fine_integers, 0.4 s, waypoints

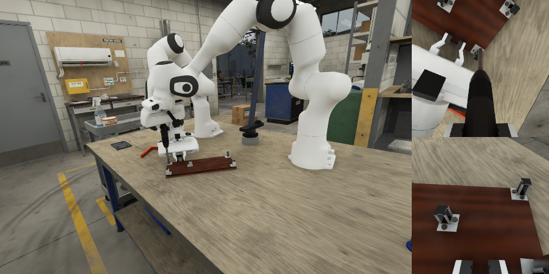R 455 -80 790, 42 72 -55, 86 -50 0, 14. L 510 -96 952, 0 -26 -96, 100 1 -1, 28. Camera 923 667 1168, -62 -72 -30, -74 67 -7
45498,-8027,79031,-20944,-12084,-11268,1377,50997,-9563,95207,20732,20900,-2825,2827

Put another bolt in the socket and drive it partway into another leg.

45435,-8065,78740,-20984,-12101,-11214,1377,50996,-9562,95207,20724,20902,-2835,4
